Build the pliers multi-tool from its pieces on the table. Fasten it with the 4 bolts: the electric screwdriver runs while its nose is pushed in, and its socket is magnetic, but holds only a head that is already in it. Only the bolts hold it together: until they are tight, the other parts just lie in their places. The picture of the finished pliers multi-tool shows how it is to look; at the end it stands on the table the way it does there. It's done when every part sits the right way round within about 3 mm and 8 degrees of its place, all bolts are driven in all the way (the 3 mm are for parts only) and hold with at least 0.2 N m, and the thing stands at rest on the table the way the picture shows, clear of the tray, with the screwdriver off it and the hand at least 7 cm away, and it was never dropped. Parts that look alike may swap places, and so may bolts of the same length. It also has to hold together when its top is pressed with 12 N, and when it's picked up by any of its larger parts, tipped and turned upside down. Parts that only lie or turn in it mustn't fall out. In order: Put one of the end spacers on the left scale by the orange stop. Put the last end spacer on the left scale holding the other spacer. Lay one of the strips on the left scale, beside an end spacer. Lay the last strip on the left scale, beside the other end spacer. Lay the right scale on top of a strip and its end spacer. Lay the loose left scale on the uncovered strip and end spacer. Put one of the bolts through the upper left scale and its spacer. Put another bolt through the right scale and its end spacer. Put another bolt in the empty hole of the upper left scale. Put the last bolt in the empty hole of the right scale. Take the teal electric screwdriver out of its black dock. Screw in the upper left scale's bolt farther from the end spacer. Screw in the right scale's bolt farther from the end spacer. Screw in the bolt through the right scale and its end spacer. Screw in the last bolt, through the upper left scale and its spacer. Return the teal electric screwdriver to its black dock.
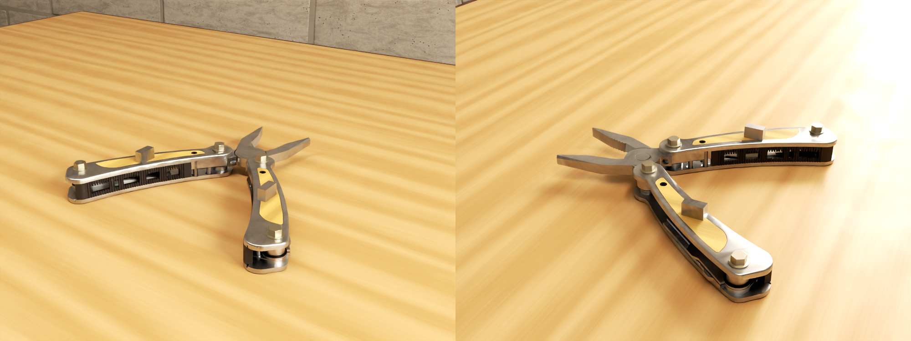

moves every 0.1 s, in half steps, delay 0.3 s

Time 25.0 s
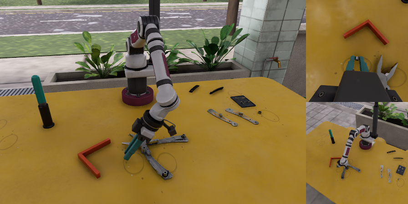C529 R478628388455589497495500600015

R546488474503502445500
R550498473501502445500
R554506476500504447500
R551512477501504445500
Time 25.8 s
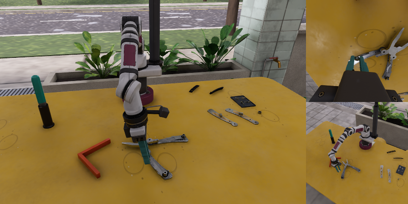C529 R498625377529596500499500600015

R529512489499504455500
R520510492501504465500
R513506496500502478500
R506502499498500487500
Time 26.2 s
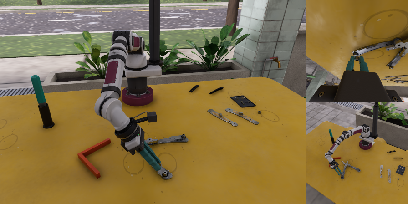C529 R506627374561579500500500600015

hold
hold
hold
hold
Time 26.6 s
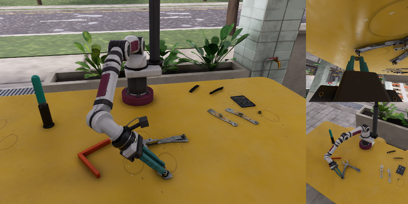C529 R508628373572570499501501600015

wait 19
R502504500
R502506500
R504510501
R504512501
R504512501
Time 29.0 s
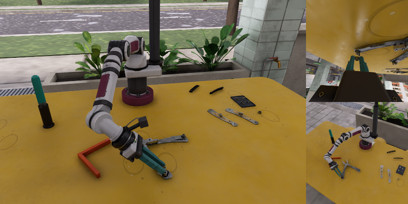C529 R509628373572570499501501600015

R504510501
R502508500
R502506500
hold
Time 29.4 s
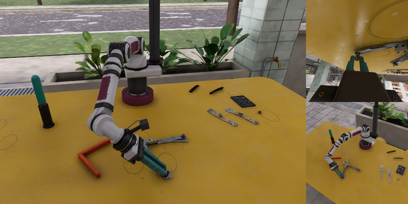C529 R510631373572570499501501600015

R500502502
hold
R498500502
R498500500
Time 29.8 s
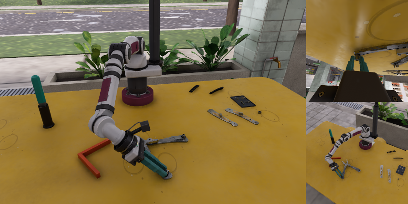C529 R510632373572570499501501600015

R498500498
R502498498
R504498501
R502500502
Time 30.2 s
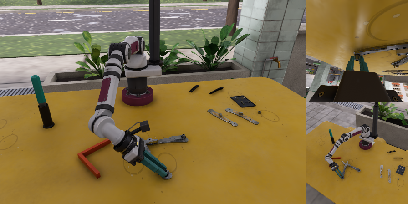C529 R510632373572570499501501600015

R497500504
R498500502
R500502500
hold
